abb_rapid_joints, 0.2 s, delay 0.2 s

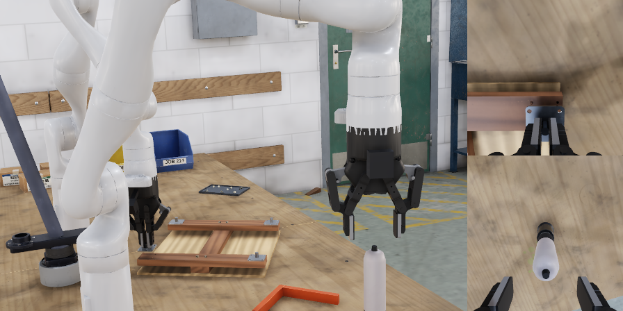R joints -62 32 -25 72 12 79 109, 403 -711 277, 0 1 -100, 94 -34 0, 60. L joints 80 31 14 115 -12 36 62, 196 -42 84, 0 0 -100, -86 51 0, 7. Camera -75 -1509 584, 31 93 -21, 94 -33 -5
T_ROB_R: MoveAbsJ [-62.3,31.9,-24.6,72.0,12.4,79.3,108.8], vmax, fine, tool0;
T_ROB_R: g_MoveTo 60.1;
T_ROB_L: MoveAbsJ [80.0,30.6,13.9,114.6,-11.6,35.9,61.9], vmax, fine, tool0;
T_ROB_L: g_MoveTo 6.5;

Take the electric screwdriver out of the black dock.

T_ROB_R: MoveAbsJ [-62.2,31.4,-24.4,73.6,12.8,77.4,108.3], vmax, fine, tool0;
T_ROB_L: g_MoveTo 0.0;
